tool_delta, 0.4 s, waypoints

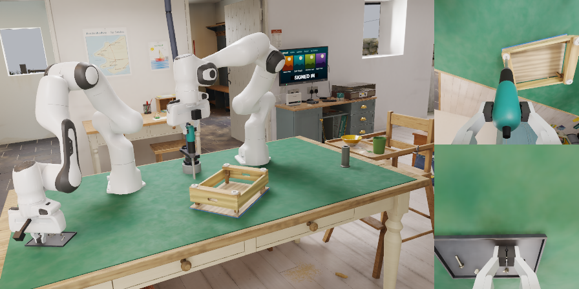R -673 634 1154, 0 100 -1, -99 0 16, 2. L -125 317 1381, 0 100 0, 68 0 74, 35. Camera 650, -2 27 96, 100 6 0

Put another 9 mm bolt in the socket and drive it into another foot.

R501500478500500500498 L500500499500500500490
